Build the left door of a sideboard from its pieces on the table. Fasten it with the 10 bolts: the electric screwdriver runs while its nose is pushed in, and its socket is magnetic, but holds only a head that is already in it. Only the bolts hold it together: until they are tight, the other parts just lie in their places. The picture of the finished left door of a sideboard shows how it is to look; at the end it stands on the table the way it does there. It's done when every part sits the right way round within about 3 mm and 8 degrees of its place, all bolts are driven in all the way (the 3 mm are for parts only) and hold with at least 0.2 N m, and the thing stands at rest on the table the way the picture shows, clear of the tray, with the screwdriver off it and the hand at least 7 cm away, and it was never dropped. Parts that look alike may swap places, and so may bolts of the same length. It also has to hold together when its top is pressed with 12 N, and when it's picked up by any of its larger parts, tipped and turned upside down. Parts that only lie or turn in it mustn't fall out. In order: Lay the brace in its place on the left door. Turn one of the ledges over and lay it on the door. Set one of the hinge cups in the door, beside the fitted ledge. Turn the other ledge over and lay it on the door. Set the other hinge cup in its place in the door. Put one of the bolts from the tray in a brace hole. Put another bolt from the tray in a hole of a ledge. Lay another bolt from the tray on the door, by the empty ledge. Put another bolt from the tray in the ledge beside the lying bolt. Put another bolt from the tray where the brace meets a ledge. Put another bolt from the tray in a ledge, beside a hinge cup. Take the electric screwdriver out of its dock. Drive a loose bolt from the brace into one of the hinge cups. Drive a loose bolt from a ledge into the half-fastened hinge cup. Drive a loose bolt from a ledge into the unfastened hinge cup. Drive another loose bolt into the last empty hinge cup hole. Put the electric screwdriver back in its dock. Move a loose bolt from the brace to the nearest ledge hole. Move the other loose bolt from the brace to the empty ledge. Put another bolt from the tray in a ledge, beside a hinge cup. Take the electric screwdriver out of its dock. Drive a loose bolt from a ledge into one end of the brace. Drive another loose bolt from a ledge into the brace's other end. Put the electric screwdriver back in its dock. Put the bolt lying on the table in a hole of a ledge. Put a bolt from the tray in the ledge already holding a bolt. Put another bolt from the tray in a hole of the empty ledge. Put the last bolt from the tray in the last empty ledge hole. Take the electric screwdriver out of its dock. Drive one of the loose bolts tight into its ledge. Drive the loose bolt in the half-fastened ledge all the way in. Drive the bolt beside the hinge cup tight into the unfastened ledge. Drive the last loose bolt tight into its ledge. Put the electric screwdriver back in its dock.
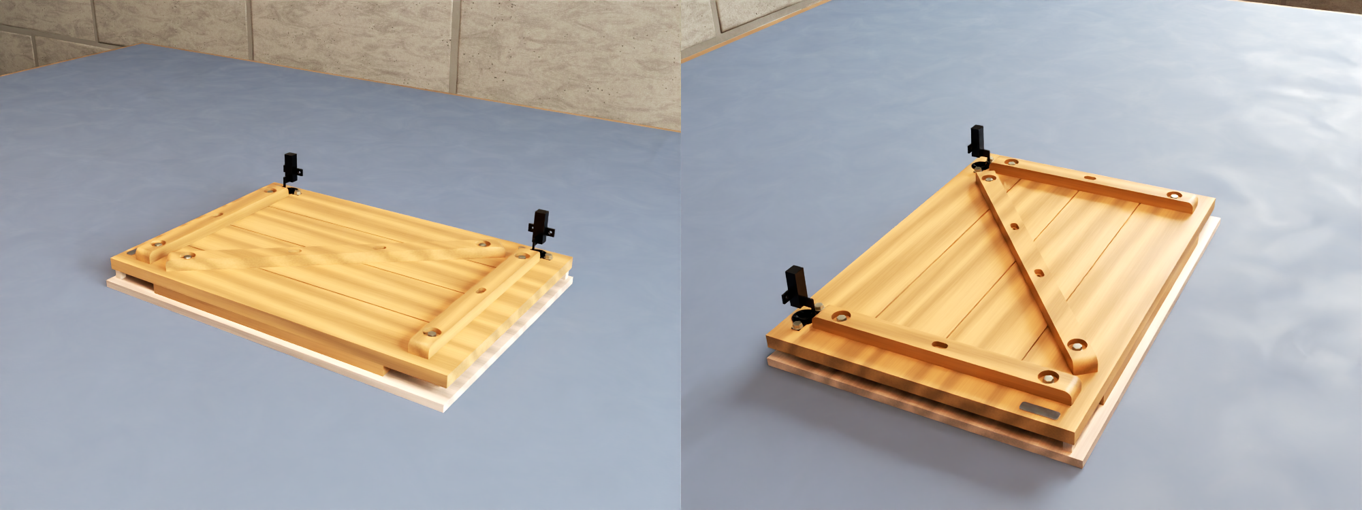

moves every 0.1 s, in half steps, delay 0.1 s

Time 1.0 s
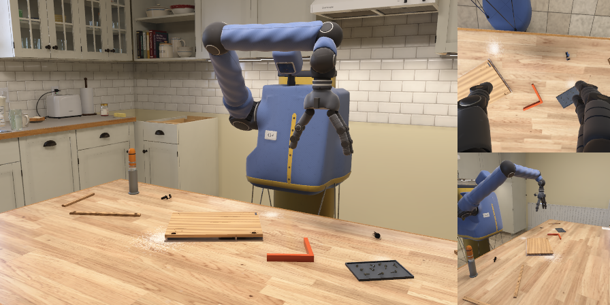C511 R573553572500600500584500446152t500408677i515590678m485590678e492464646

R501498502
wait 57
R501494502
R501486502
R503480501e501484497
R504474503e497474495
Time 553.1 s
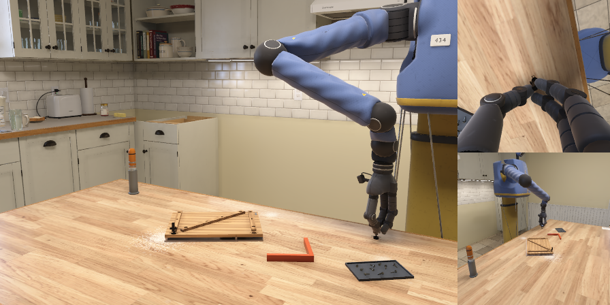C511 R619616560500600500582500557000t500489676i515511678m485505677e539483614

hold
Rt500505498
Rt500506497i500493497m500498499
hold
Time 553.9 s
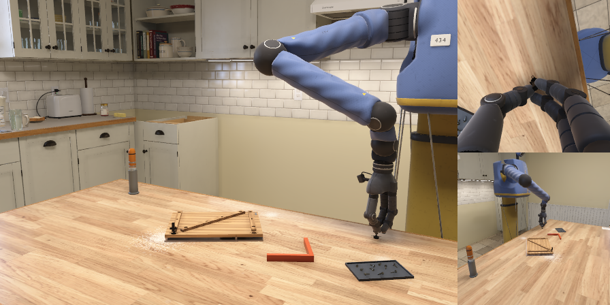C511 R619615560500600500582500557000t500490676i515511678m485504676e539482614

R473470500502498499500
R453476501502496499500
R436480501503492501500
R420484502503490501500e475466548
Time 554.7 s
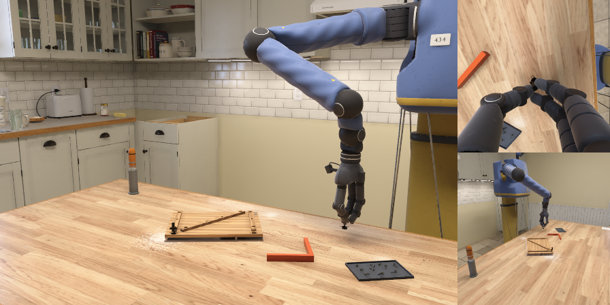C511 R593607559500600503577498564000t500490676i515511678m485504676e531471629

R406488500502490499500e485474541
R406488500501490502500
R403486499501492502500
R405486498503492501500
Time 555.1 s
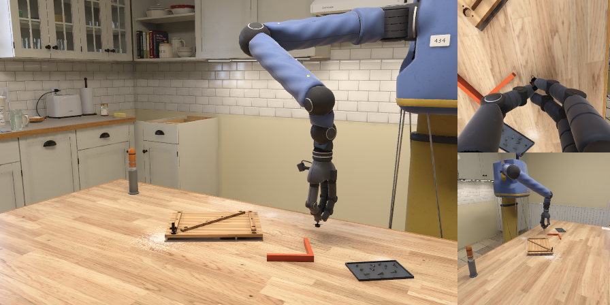C511 R572606559501600504572497569000t500490676i515511678m485504676e527465638

R407488497503490501500
R408488494503490501500e495482509
R410486498503492501500
R413484501503492501500
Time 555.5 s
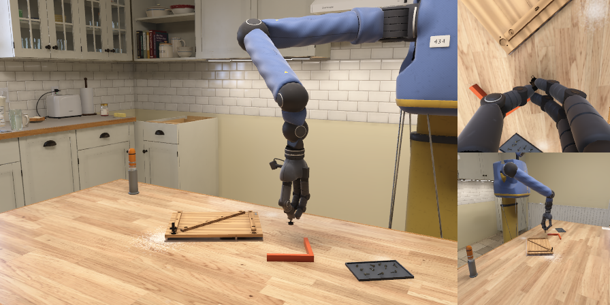C511 R548603558501600506566495575000t500490676i515511678m485504676e526461643

R414486498501490502500
R420494497501490502500
R438498497503492501500e504496485
R454500498503494501500
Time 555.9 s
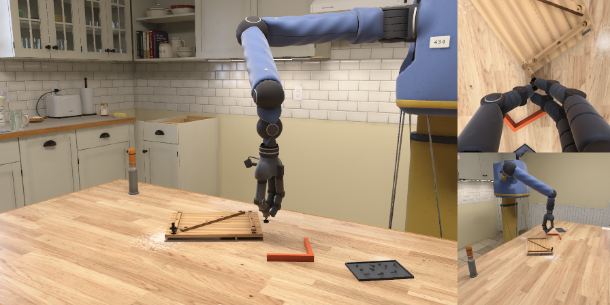C511 R531602558501600507561494579000t500490676i515511678m485504676e525459645

R466500499
R477506503
R488512504
R500518504
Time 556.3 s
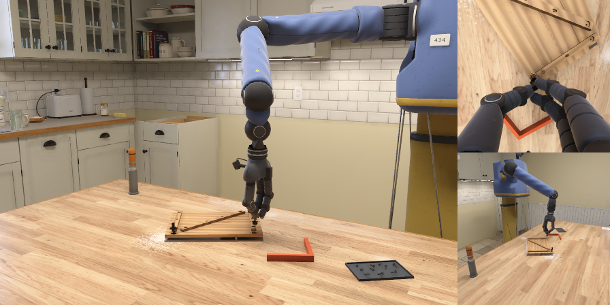C511 R522603558501600509559493580000t500490676i515511678m485504676e526459643

hold
R502498499
hold
R503496501
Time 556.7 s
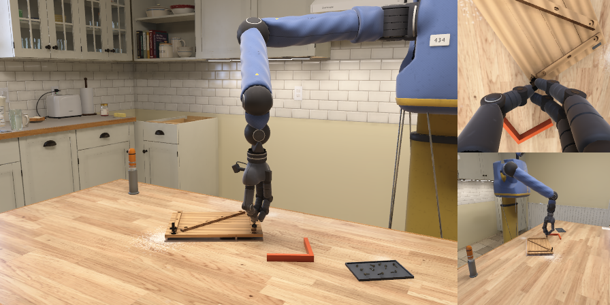C511 R522605558500600509559493580000t500490676i515511678m485504676e526460643

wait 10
Ri500491496
hold
hold
Ri500492497
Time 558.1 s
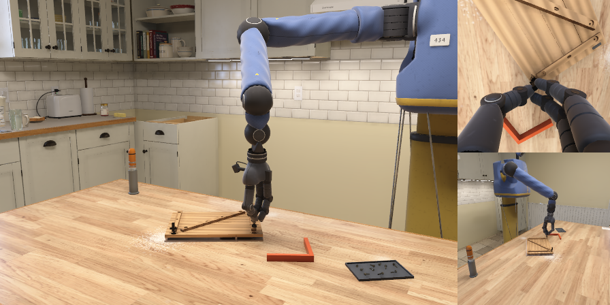C511 R522605558500600508559493580000t500490676i515510678m485504676e526460643

hold
hold
hold
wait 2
R503500501496500500500
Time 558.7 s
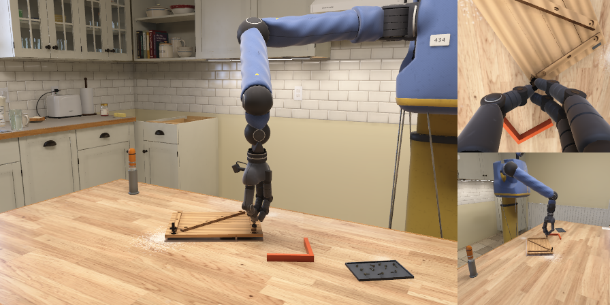C511 R522605558500600508559493580000t500490676i515511678m485504676e526460643

R502504504490502498500
R501506506486504498500
R501506506485504496500
R499506503487504497500
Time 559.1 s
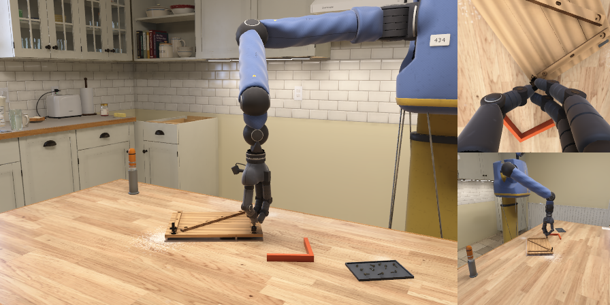C511 R522607559502600501561498579000t500490676i515511678m485504676e525461649

R500506500
R502506499
hold
Ri500491496
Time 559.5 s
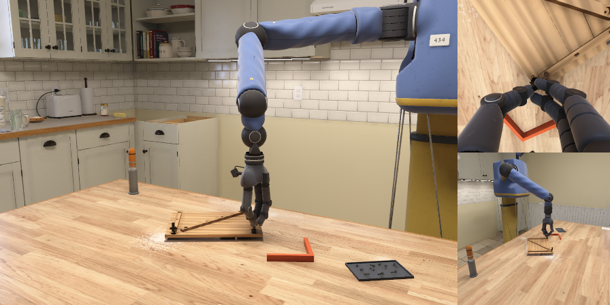C511 R521609558503600497562501579000t500490676i515511678m485504676e524463653

hold
hold
hold
hold
hold
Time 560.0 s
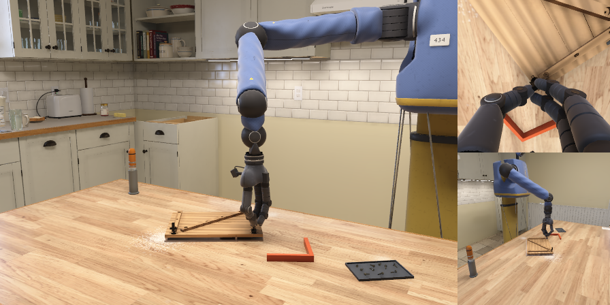C511 R521609559503600497562501579000t500490676i515510678m485504676e524463653

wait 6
Rt500505499
hold
Rt500505498
hold
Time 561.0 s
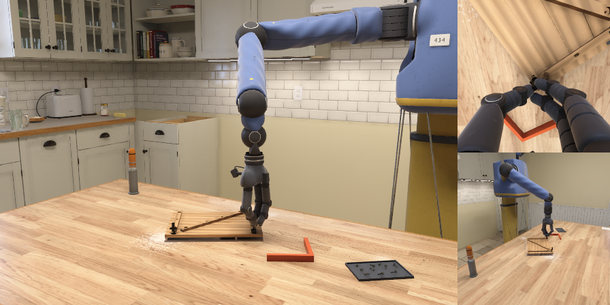C511 R521609559503600497562501579000t500490677i515510678m485504676e524463653

hold
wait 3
R504496503
R505494502497500499500
hold
